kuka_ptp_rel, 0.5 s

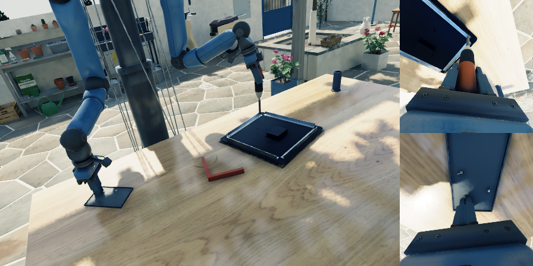R joints 27 -6 89 0 -83 93, 353 -355 775, -1 0 -100, 87 -50 -1, 2. L joints 41 -12 126 -2 -97 1, 325 439 962, 20 23 -95, -68 73 3, 39. Torso joints 776. Base. Camera 1183 -272 1342, -80 35 -49, 47 87 -16

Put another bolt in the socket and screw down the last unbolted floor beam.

R: PTP_REL {A1 0.03, A2 -0.08, A3 0.09, A4 0.03, A5 0.10, A6 -0.03}
R: GRIP(4.4)
L: PTP_REL {A1 0.55, A2 -0.46, A3 0.20, A4 0.17, A5 0.28, A6 -0.50}
L: GRIP(29.4)
